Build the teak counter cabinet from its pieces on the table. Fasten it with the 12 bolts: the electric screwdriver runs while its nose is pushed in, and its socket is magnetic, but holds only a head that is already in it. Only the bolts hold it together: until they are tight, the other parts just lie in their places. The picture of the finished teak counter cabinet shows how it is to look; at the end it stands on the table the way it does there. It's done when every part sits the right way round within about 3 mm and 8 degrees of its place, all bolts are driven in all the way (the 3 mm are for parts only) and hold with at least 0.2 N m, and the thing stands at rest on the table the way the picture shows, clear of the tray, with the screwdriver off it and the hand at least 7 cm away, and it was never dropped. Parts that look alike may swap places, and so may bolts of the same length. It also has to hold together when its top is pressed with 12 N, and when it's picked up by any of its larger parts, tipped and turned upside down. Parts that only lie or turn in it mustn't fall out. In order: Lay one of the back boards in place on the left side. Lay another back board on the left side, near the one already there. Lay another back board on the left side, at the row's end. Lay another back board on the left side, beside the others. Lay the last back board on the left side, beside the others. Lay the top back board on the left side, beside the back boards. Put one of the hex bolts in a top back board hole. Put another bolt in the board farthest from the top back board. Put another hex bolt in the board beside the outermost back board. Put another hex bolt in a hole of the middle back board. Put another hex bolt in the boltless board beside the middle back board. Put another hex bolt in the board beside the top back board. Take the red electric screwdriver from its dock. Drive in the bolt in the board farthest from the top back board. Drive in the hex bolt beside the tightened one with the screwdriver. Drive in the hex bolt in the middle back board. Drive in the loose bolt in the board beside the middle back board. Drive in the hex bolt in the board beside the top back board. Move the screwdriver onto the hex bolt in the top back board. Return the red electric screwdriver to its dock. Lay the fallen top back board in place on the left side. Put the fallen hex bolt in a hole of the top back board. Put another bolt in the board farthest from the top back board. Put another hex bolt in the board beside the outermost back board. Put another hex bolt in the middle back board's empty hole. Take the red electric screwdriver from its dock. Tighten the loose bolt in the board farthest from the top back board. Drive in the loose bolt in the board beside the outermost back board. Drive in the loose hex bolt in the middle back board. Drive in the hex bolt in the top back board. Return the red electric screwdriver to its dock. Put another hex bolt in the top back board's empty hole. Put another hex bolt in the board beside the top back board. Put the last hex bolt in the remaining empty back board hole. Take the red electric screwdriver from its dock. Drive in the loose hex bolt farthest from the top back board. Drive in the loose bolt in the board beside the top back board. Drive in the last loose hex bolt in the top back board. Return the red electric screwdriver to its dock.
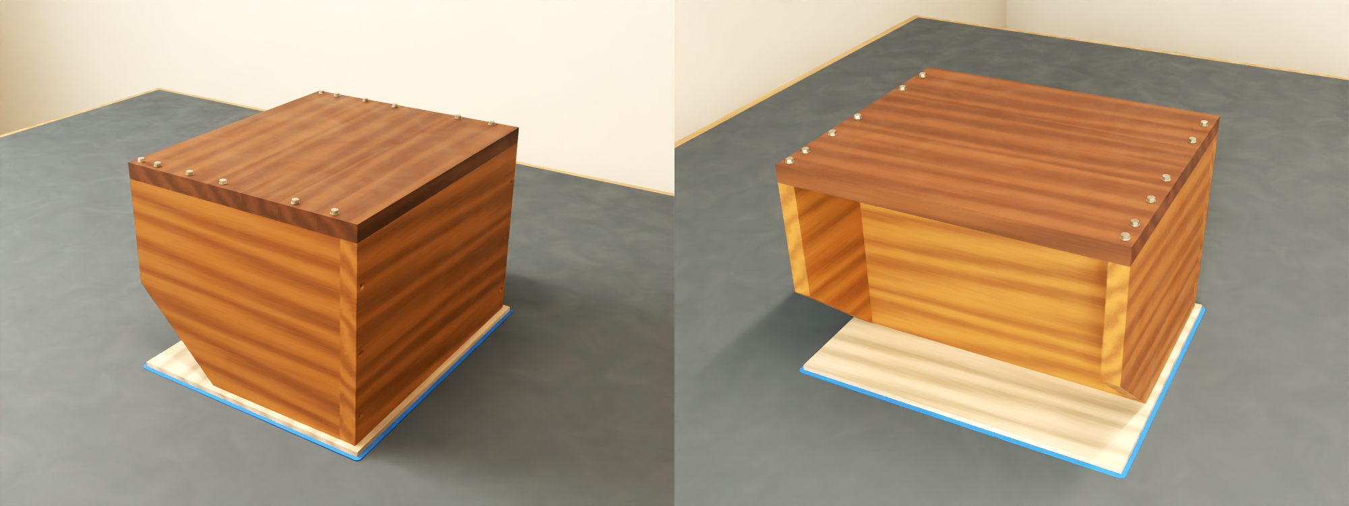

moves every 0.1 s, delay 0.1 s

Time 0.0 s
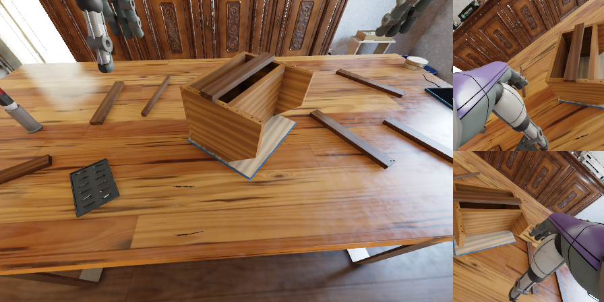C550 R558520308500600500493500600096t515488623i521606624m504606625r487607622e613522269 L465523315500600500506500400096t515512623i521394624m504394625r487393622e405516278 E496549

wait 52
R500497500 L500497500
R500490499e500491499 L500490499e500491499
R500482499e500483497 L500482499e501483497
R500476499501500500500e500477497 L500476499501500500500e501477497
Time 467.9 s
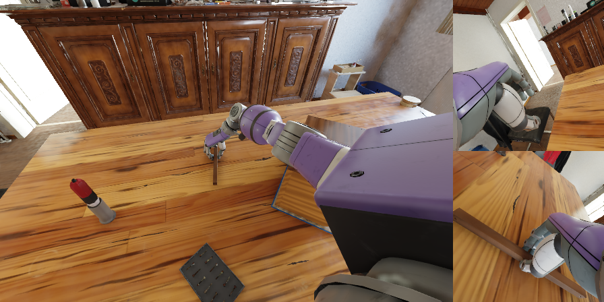C544 R488637386500600500400500495010t515533624i523558625m506558625r490541562e541569327 L359565250474585546559552438039t515480624i524426625m506426625r490460566e411550142 E457543

hold
Rr500501497
Rr500501497
Rt501518494
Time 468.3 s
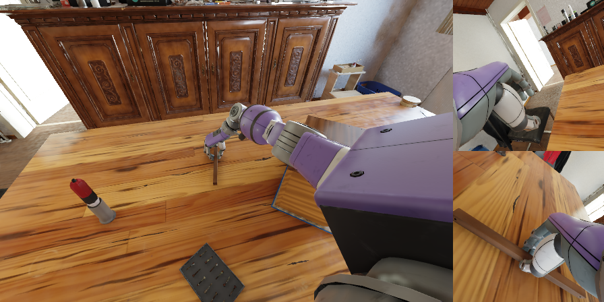C544 R488637386500600500400500495010t515532624i523557626m506557625r490541558e541569327 L359565250474585546559552438039t515480624i524426625m506426625r490460566e411550142 E457543

Rr500501498
hold
Rr500501499
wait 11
Rm499492497
hold
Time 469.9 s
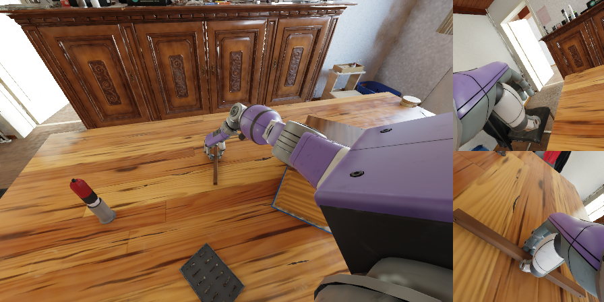C544 R488637386500600500400500495010t515532624i523557626m506557625r490543556e541569327 L359565250474585546559552438039t515480624i524426625m506426625r490460566e411550142 E457543

hold
hold
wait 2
R500498500
R500495500
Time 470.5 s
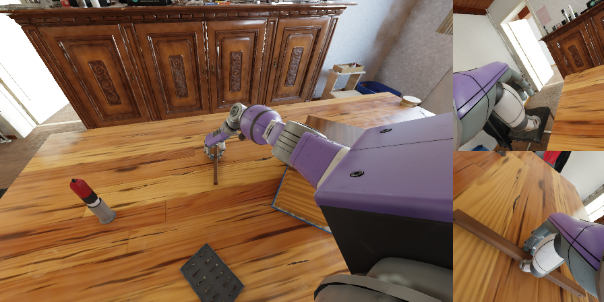C544 R488637386500600500400500495010t515532624i523557626m506558626r490543556e541569327 L359565250474585546559552438039t515480624i524426625m506426625r490460566e411550142 E457543

R500489500
R500481500
R500474499499501500500i499491497
R499470497498504499500
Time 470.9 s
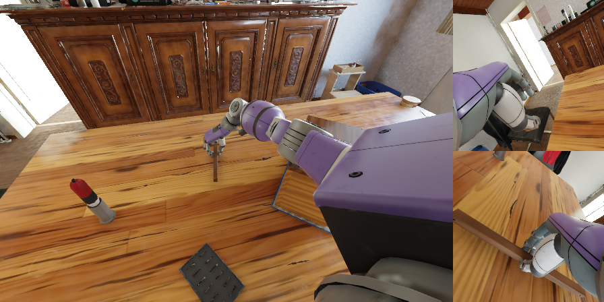C544 R488631386500600500400500495010t515532624i523557626m506558626r490543556e545568327 L359565250474585546559552438039t515480624i524426625m506426625r490460566e411550142 E457543

R496472493496508497500t501517494e517489503
R493475489493514495500
R492478487491519494500
R491479485489521494500
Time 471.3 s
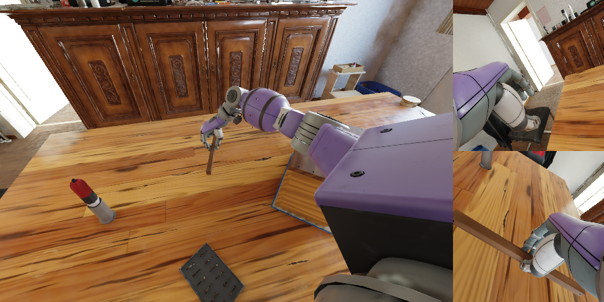C544 R486618381506599490401508515010t515533624i524557626m506558626r490543556e553563328 L359565250474585546559552438039t515480624i524426625m506426625r490460566e411550142 E457543

R491480484488522494500
R492480484488523495500
R491481484488524496500
R491481483487525497500
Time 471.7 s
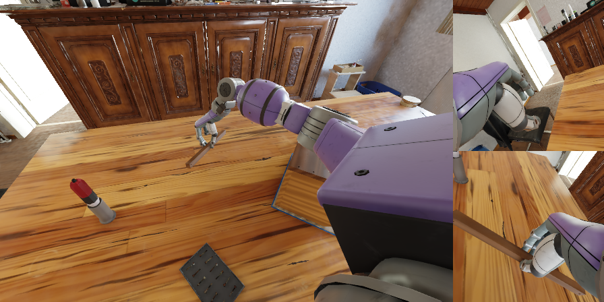C544 R483610374507596473411519541010t515533624i524557626m506558626r490543556e555561329 L359565250474585546559552438039t515480624i524426625m506426625r490460566e411550142 E457543

R492482483488524498500
R492483484488523499500
R492484484487522500500
R492484484487522501500
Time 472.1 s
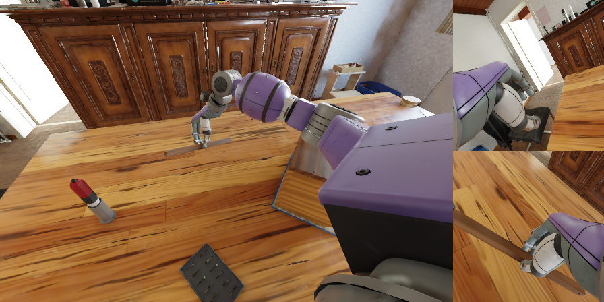C544 R479602366497589455431531565010t515533624i524557626m506558626r490543556e557559329 L359565250474585546559552438039t515480624i524426625m506426625r490460566e411550142 E457543

R491484483486523501500m500491495e507495500
R491486482486523501500
R491486482486523502500
R492487482485522503500m499491496
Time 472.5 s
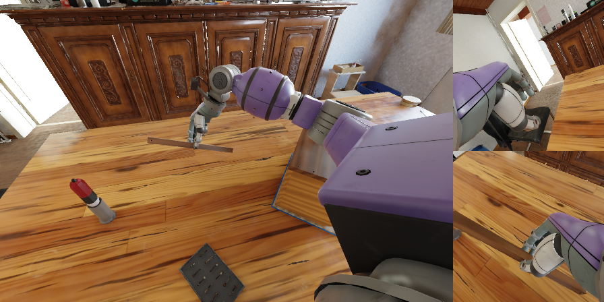C544 R474595358477578442456545578010t514533624i524557626m507558625r490543556e560557329 L359565250474585546559552438039t515480624i524426625m506426625r490460566e411550142 E457543

R492488483485521504500t502517494
R492489484485520504500
R492490484485518503500
R491490483484519504500i498491496
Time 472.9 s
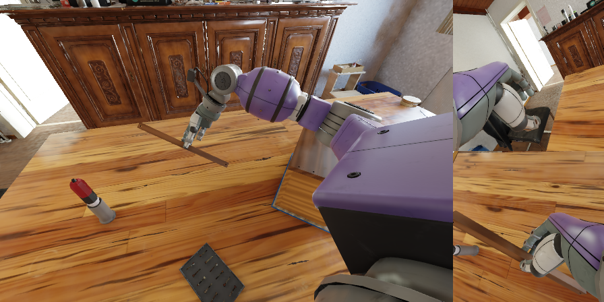C544 R470589350454562437477561576010t515533624i524557626m506558625r490543556e564557328 L359565250474585546559552438039t515480624i524426625m506426625r490460566e411550142 E457543

R491491483484519504500
R491492483483519504500
R491493483483518504500
R491493482482518505500
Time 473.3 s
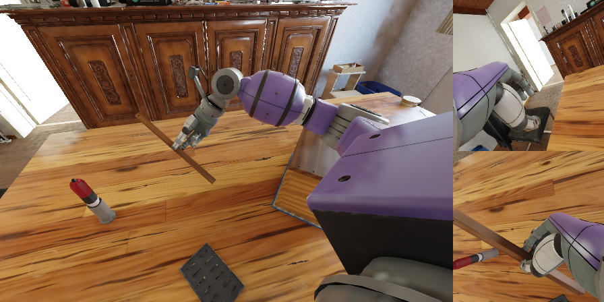C544 R465585343433543440494577563010t515533624i524557625m506558625r490543556e567558326 L359565250474585546559552438039t515480624i524426625m506426625r490460566e411550142 E457543

R490493482481517505500
R490493482480517505500
R490494483480516504500
R490495483480515504500
